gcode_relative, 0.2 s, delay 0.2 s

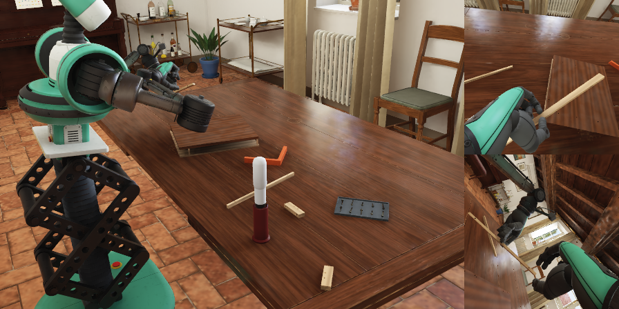R 425 120 243, 75 20 -63, 31 74 60, 26, tips 15 27 124, 24 67 126, 6 68 125, -10 40 66, -21 39 60. L 441 254 152, -26 -63 -73, -87 -17 46, 1, tips 18 -36 106, 18 -58 107, 6 -45 63, -10 -43 56, -22 -42 51. Base. Camera -226 -1484 706, 44 80 -41, 87 -50 -4

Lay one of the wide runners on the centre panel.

T1 G91 G1 X6.5 Y5.6 Z-3.3 A0.0 B-0.9 C0.0 S26.2
T2 G91 G1 X-0.3 Y-22.3 Z7.0 A-2.1 B2.2 C2.8 S0.0
